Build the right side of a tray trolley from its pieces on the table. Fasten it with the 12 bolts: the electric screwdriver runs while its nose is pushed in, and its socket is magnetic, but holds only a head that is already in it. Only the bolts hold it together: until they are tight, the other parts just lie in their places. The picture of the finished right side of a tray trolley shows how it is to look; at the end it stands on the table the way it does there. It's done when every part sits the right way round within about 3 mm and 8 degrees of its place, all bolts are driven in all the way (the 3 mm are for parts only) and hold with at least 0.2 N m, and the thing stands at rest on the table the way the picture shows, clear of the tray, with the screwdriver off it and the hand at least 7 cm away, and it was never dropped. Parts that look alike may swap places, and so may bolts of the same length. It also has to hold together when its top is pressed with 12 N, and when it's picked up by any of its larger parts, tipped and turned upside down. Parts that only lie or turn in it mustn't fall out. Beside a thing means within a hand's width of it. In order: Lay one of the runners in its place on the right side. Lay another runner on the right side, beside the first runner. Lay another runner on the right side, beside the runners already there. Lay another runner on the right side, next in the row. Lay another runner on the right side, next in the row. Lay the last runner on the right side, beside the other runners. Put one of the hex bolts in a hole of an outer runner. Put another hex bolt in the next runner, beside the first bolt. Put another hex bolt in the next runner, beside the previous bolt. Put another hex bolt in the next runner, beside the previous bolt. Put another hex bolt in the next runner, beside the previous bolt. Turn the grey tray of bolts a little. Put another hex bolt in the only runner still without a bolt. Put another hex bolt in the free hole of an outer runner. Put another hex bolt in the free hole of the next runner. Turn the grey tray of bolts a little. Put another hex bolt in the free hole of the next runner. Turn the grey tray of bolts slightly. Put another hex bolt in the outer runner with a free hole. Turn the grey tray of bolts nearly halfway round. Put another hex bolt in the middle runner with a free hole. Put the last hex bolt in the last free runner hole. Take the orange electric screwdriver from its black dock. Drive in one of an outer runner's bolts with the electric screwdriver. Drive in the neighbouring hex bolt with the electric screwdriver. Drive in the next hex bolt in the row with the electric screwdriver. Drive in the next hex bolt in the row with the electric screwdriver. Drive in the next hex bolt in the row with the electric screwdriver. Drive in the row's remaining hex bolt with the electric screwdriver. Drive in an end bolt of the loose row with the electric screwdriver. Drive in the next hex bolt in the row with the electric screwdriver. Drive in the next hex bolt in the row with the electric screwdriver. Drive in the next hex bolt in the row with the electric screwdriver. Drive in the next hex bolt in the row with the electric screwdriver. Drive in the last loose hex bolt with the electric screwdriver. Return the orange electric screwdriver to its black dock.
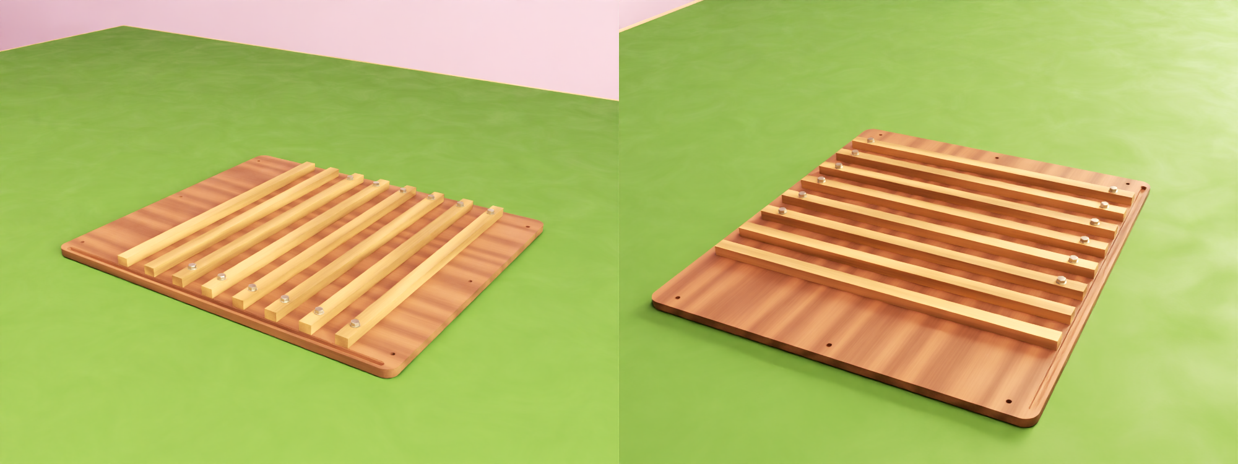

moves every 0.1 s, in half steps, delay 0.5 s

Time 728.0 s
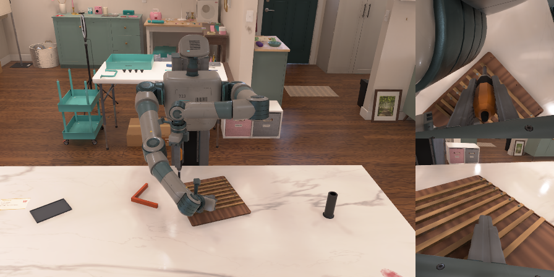C526 R509747590537546581591500459000e443696608 L469718612500600500524499597027e553648618

hold
hold
L498506500
hold
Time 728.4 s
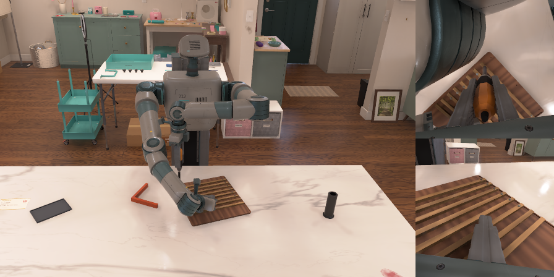C526 R509747590537546581591500459000e443696608 L469718612500600500524500597027e553648618

hold
L500506500
hold
hold
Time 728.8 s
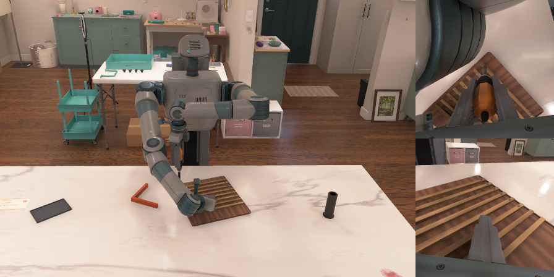C526 R509747590537546581591500459000e443696608 L469718612500600500524500597027e553648618

L500506500
hold
hold
L500506500
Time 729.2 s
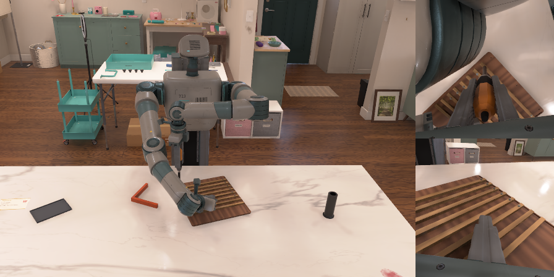C526 R509747590537546581591500459000e443696608 L469718612501600500524500597027e553648618

L500508500
hold
hold
hold
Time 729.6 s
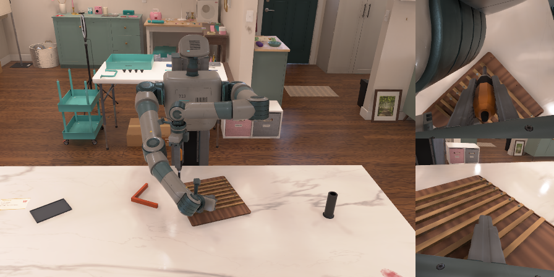C526 R509747590537546581591500459000e443696608 L469719612500600500524500597027e553648618

hold
hold
hold
L500506500
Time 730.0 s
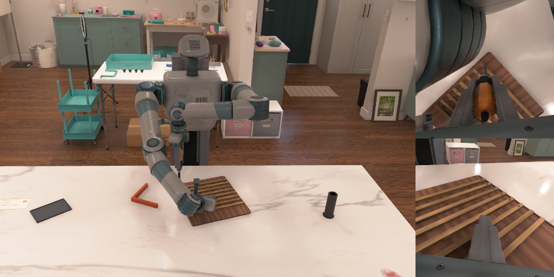C526 R509747590537546581591500459000e443696608 L469719612500600500524500597027e553648618

hold
hold
hold
hold
